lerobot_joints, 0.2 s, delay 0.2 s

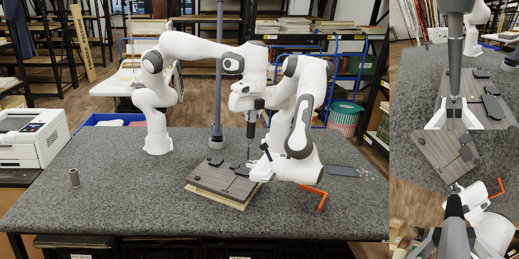R joints 6 24 50 82 -19 80 31, 528 106 427, 4 2 -100, -42 91 0, 32. L joints -10 32 18 112 59 91 37, 534 114 207, -50 -85 -15, -86 50 0, 2. Camera 1585 -92 879, -90 -3 -44, -3 100 0
{"right_j1.pos": 5.7, "right_j2.pos": 23.6, "right_j3.pos": 50.0, "right_j4.pos": 82.0, "right_j5.pos": -19.3, "right_j6.pos": 80.4, "right_j7.pos": 30.7, "right_grip.pos": 40, "left_j1.pos": -10.0, "left_j2.pos": 31.8, "left_j3.pos": 17.7, "left_j4.pos": 112.3, "left_j5.pos": 59.4, "left_j6.pos": 91.3, "left_j7.pos": 36.9, "left_grip.pos": 2}

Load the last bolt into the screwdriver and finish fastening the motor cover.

{"right_j1.pos": 7.3, "right_j2.pos": 24.1, "right_j3.pos": 49.6, "right_j4.pos": 77.2, "right_j5.pos": -19.5, "right_j6.pos": 84.5, "right_j7.pos": 30.4, "right_grip.pos": 28, "left_j1.pos": -9.9, "left_j2.pos": 31.9, "left_j3.pos": 17.7, "left_j4.pos": 112.3, "left_j5.pos": 59.3, "left_j6.pos": 91.2, "left_j7.pos": 36.9, "left_grip.pos": 4}
